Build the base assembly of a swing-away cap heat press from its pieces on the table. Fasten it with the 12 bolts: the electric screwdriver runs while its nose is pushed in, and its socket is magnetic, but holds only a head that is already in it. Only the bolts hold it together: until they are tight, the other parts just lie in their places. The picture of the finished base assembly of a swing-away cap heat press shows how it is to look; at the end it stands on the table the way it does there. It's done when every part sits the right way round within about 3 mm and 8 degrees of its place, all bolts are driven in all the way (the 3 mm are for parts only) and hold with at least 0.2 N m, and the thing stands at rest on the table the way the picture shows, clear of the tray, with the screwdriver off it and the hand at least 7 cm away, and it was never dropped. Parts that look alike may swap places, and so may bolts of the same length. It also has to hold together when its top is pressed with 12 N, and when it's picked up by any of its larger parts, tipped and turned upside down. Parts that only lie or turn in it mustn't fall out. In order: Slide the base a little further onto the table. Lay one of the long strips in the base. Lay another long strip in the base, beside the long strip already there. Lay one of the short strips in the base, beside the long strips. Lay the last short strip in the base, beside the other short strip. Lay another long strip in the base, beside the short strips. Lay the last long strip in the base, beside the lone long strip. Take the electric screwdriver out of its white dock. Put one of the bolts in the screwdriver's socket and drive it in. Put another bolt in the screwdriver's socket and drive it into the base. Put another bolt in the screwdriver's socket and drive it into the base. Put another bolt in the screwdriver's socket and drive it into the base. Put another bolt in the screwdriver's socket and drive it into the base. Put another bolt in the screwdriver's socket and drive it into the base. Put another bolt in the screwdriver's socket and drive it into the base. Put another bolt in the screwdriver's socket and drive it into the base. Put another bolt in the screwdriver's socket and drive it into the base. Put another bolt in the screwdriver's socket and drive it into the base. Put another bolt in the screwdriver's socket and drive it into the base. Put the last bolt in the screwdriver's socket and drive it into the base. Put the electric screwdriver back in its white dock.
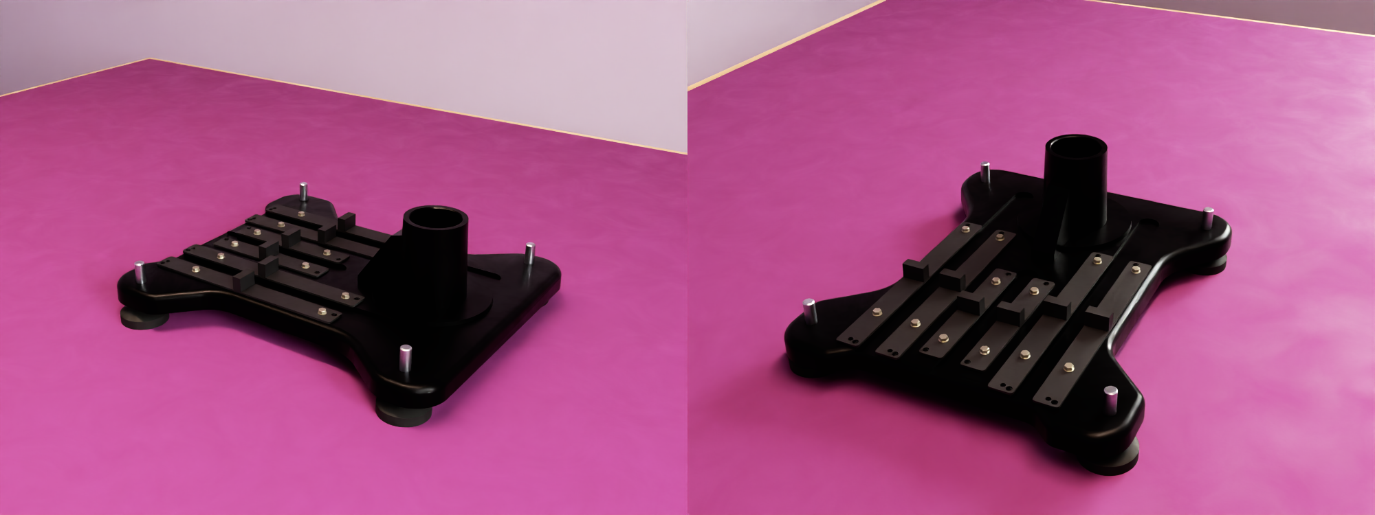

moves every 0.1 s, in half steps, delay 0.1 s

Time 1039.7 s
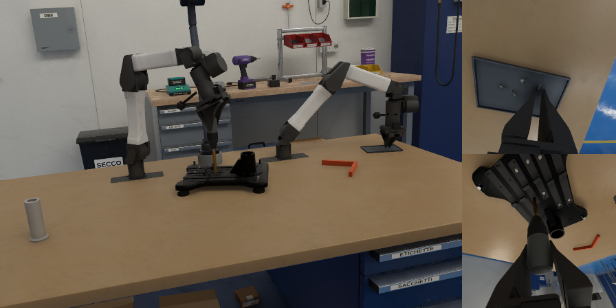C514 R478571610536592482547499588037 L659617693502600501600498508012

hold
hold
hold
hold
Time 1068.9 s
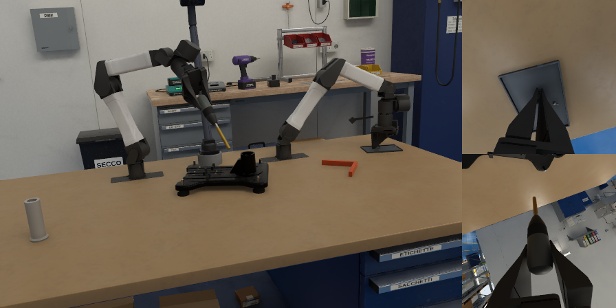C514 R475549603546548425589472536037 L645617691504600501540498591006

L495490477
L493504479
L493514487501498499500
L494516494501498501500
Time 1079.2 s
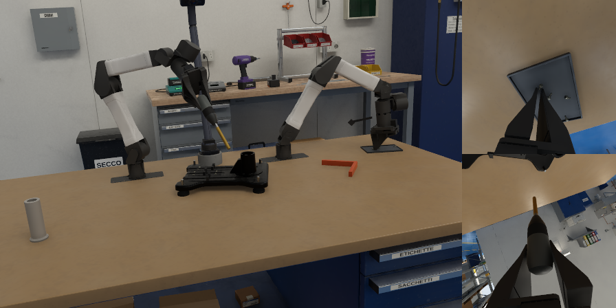C514 R475549603546548425589472536037 L645618686511599496549497587007

hold
hold
hold
hold
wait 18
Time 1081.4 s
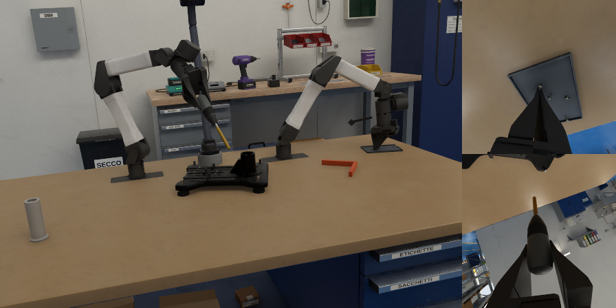C514 R475549603546548425589472536037 L645618686511599496549498587001

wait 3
L497490494499498501500
L490474487496494504500
L489466460491490503500
L489464426486486503500
L488472388479486501500
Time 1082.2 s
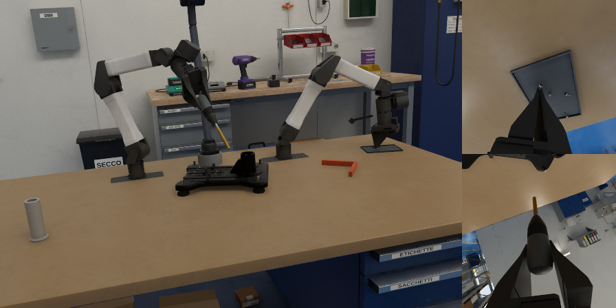C514 R475549603546548425589472536037 L645614683511599495548499588001

L487482361475486503500
L481488353473486504500
L474488351475488505500
L467488353476488507500
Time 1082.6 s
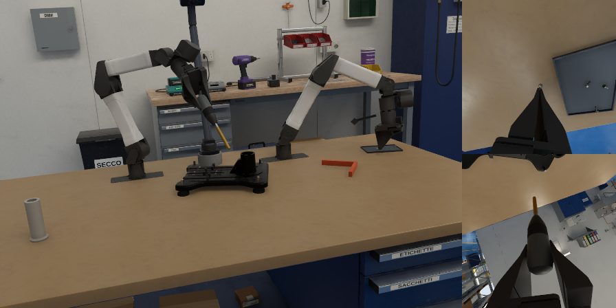C514 R475549603546548425589472536037 L642613661510598484546510588001

L462486353474488508500
L454488354476488510500
L449488357476490513500
L443488360477490514500
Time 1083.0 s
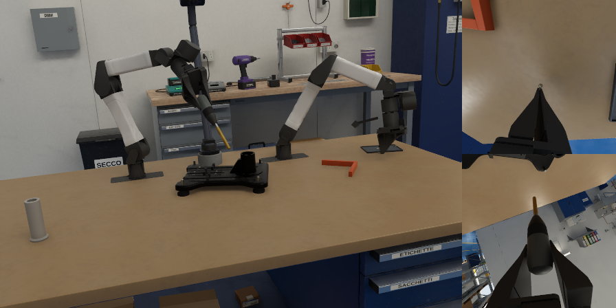C514 R475549603546548425589472536037 L636612642506597476544519588001

L439488364479490515500
L429488368480490517500
L422490372480490520500
L415486376481490521500
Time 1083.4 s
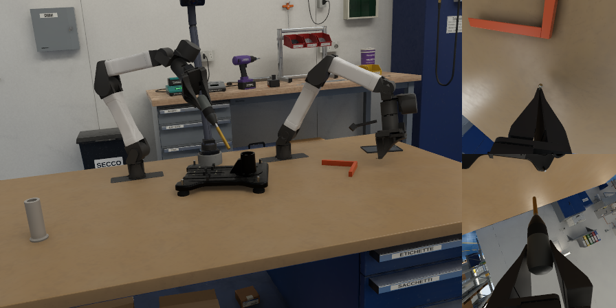C514 R475549603546548425589472536037 L626611623499595468542529586001

L412482379483492522500
L408476381484492524500
L403472382486492525500
L395468387487492527500
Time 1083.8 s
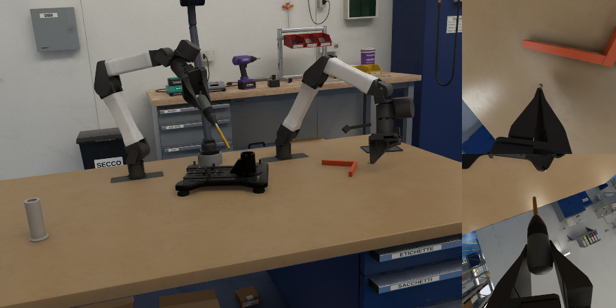C514 R475549603546548425589472536037 L613609606490592463539538584001

L386470393488492528500
L379472400491494528500
L376472406493494530500
L373472414494494531500
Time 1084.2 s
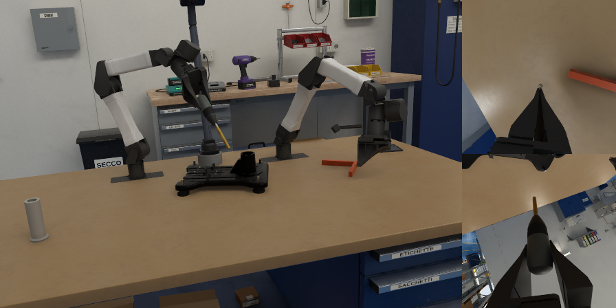C514 R475549603546548425589472536037 L595606592479589460534545582001

L372472424496494532500
L369470433498494533500
L365466437500496534500
L362464445503496534500
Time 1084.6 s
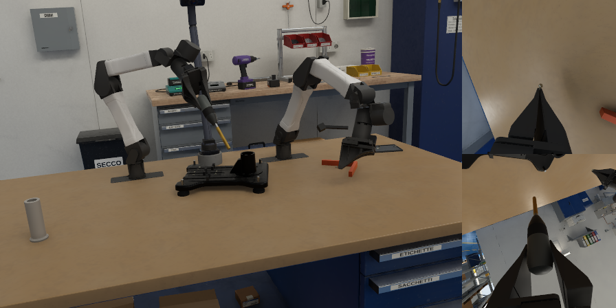C514 R475549603546548425589472536037 L573603581465585460528550582001

L360464455505496534500
L359466465505496534500
L359468471508498534500
L360466475511498534500
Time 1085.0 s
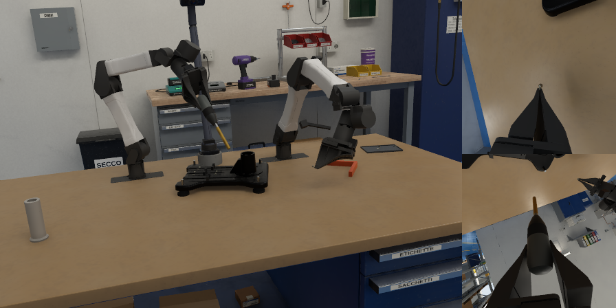C514 R475549603546548425589472536037 L555600577454581464523551583001

L360462478511500534500
L359462485514500534500
L354462492517500534500
L354464500521502533500
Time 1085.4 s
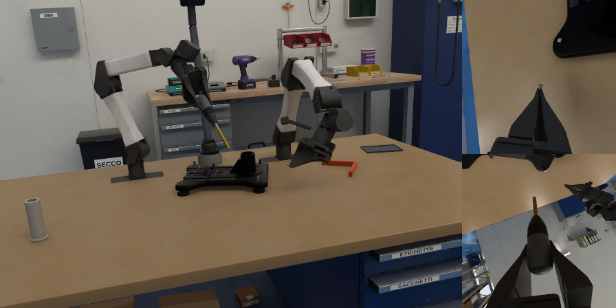C514 R475549603546548425589472536037 L531596575440575471519548586001

L359464507522502531500
L363464515524504530500
L368464520525504528500
L378466525524506524500
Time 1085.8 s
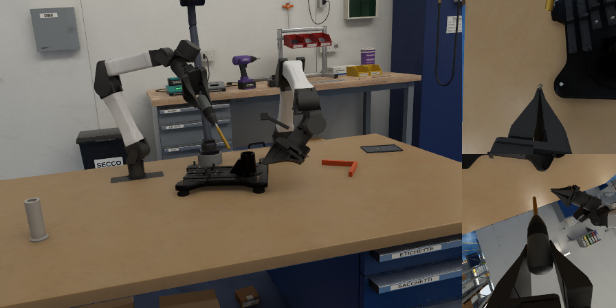C514 R475549603546548425589472536037 L513592577432571481518541589001

L389470530521506521500
L411470532517506514500
L433470532513504510500
L457472525506504506500
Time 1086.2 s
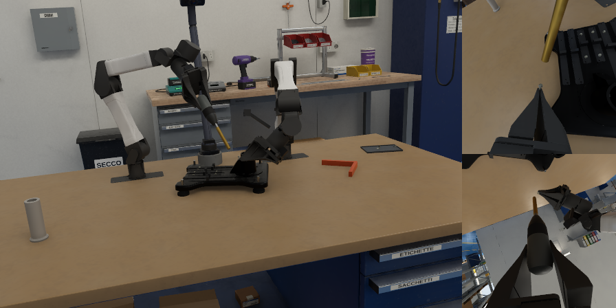C514 R475549603546548425589472536037 L498589582426567491519535592001

L474478517
L487484510500502503500
hold
hold
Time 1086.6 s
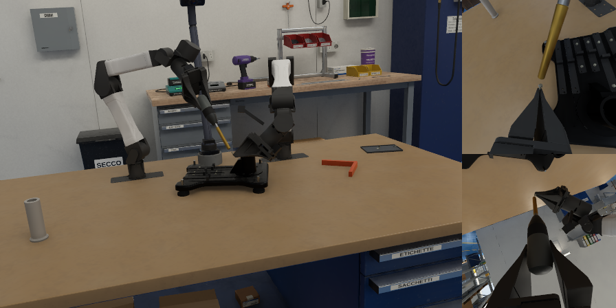C514 R475549603546548425589472536037 L495587584426566492521535592001

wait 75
R510478493496502490500 L496496501
R511478492494502489500 L493496499500500503500
R511476492 L492492497
L490488499499500501500
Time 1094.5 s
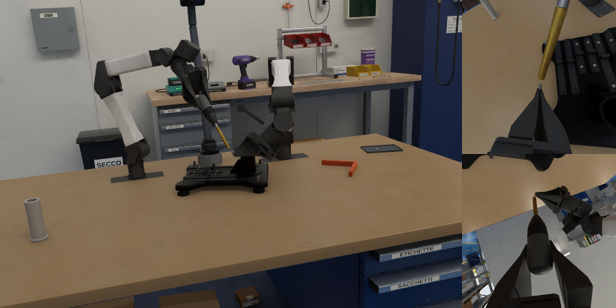C514 R474549603546548425589472536037 L495587584426566492521535591001

L492486500
L491486503
L494488506500500500500
L494490506
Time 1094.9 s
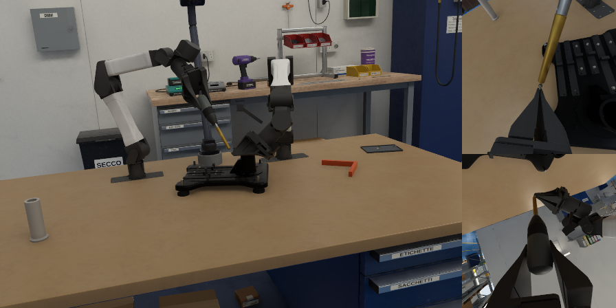C514 R474549603546548425589472536037 L494585585425566492521536591001

L494490506
L491486506501500501500
L496486504
L499488501500500503500
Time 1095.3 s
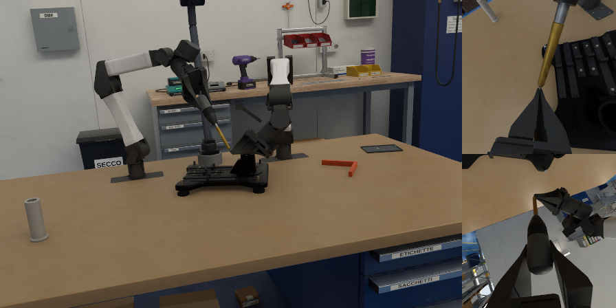C514 R474549603546548425589472536037 L493585585425566492522536591001

L503490500
L501492501
L499492504
L494492506
hold
L493494504
L493496501
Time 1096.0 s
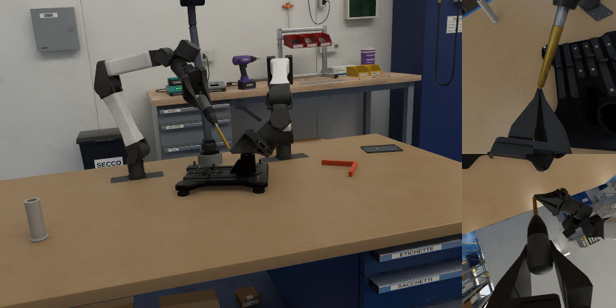C514 R474549603546548425589472536037 L493584585425566492521536591001

L493498499501498501500
L494498497503500503500
R513476493 L497498497
L501494499
L503492500500500503500
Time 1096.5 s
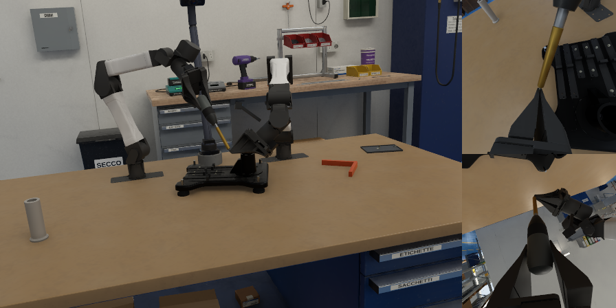C514 R474549603546548425589473537037 L493584585425566492521535591001

L503492503
L501490507
L499490507
L493490507
R511476492496504487500
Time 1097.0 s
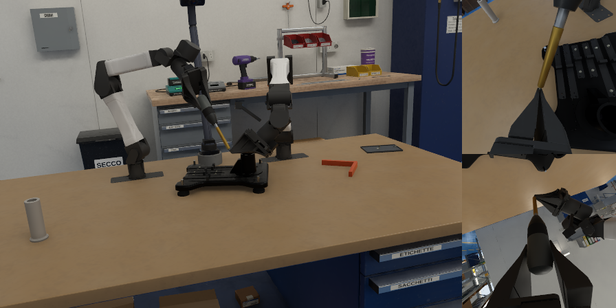C514 R474549603546548425589472537037 L493584585425566492521535591001

L491492503
hold
L496492501
hold
L496492501501500504500
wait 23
R513476493496502487500
R516474493490494493500 L494488503
R520472494484482498500 L493484504500502506500
R523472497476466510500 L496482504
R524474499470452515500
R525474503464444521500 L499484504499502504500
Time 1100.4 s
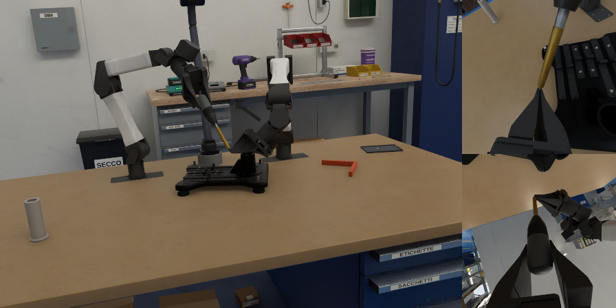C514 R474549603549547426587478544037 L492584585425566492521536591001

R524476504462438524500 L499486504
R524478504460436525500
R523478503460436525500
R524478502462436524500 L494488503
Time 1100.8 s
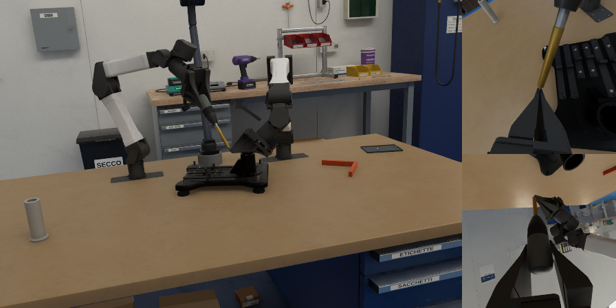C514 R475549603559546434575498566037 L493583585425566492521536591001

R523480503462436524500 L491488503
R520482503462434527500 L490490504
R516486504463434528500
R514488506463434528500 L490490504
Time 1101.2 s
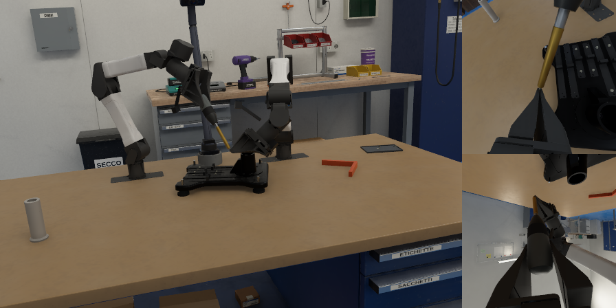C514 R475550604569549446551521584037 L493584585426566491521536591001

R513490507463434528500
R514490506464438527500 L491490506
R514488503466442525500
R511486500473456518500 L494488506
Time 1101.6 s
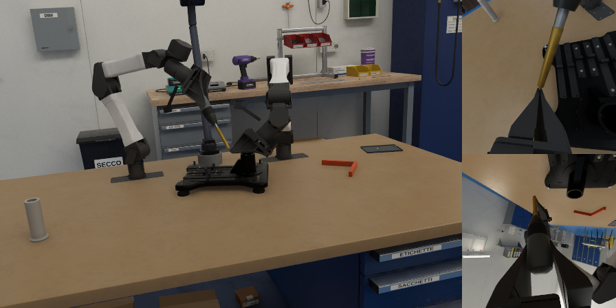C514 R475550604573552456527536589037 L492584585426566491521536591001

R510482496 L497486506
R511478494486484500500 L499486504
R511474492490492493500 L500486506
R514472492492498489500 L501494501499502504500
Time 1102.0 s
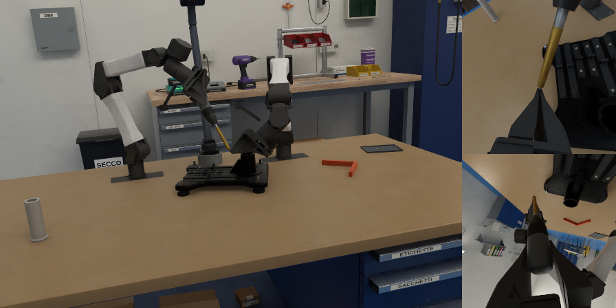C514 R475550604574556463512544589037 L493584585426566491521536591001

R516470490490498487500 L503502497499502501500
L506508494497500500500
L509512494499500499500
L507512493
hold
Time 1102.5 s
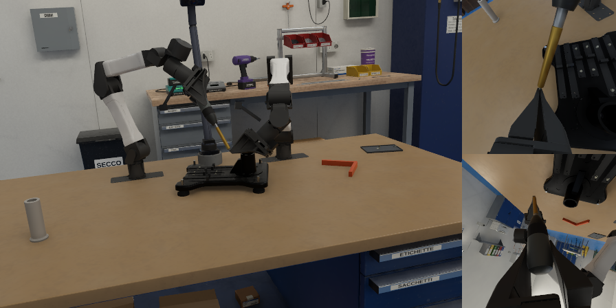C514 R475550604574555463512544589037 L493584584425566491521536591001

hold
hold
hold
hold
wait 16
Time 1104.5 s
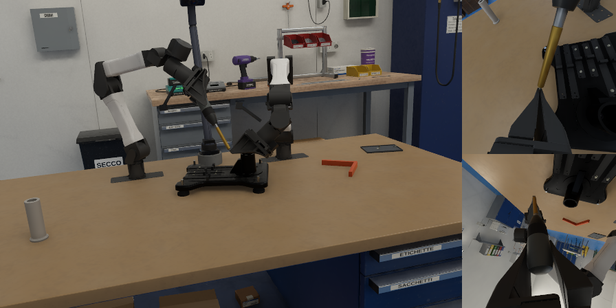C514 R475550604574555463512544589037 L493584584425565492521536591001

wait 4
L504510496497500497500
L503506497499500499515
L503504497499500499511
L501504496
hold
hold
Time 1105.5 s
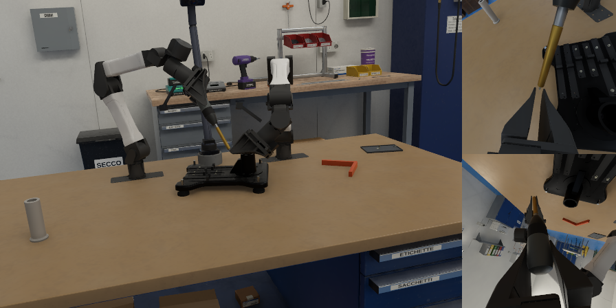C514 R475550604574555463512544589037 L493585584424565492521536591012

hold
L503504497
L504502499500502500500
L507502499
L510502499
L511504500
L513504499501502501500
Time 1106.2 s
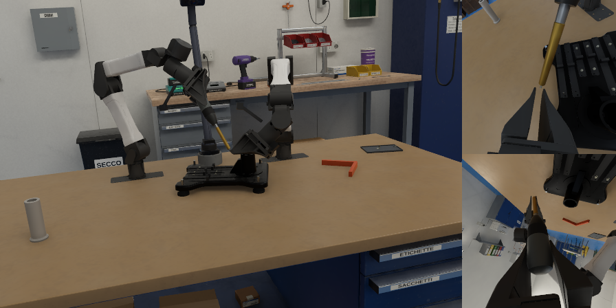C514 R475550604574555463512544589037 L494585584425565491521536591012

L514504497
L511502497
L507500499
L501498501500502503500
